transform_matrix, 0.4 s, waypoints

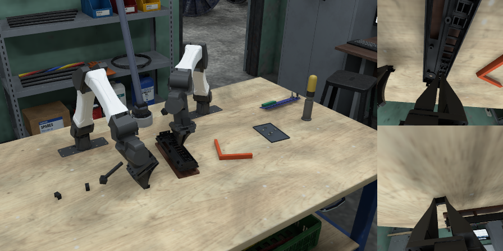R 439 -219 14, 4 50 -86, -100 8 0, 21. L 368 -18 84, 27 -4 -96, 16 99 1, 6. Camera 1456 -687 853, -74 48 -48, 54 84 0
right matrix: -0.068 -0.997 0.039 0.439 -0.861 0.078 0.502 -0.219 -0.503 0.001 -0.864 0.014; gripper: 0.021
left matrix: -0.950 0.160 0.269 0.368 0.156 0.987 -0.038 -0.018 -0.272 0.006 -0.962 0.084; gripper: 0.006

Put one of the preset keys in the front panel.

right matrix: -0.074 -0.997 0.033 0.439 -0.865 0.081 0.496 -0.217 -0.497 0.009 -0.868 0.019; gripper: 0.019
left matrix: -0.972 0.132 0.193 0.371 0.112 0.988 -0.108 -0.014 -0.205 -0.083 -0.975 0.085; gripper: 0.010
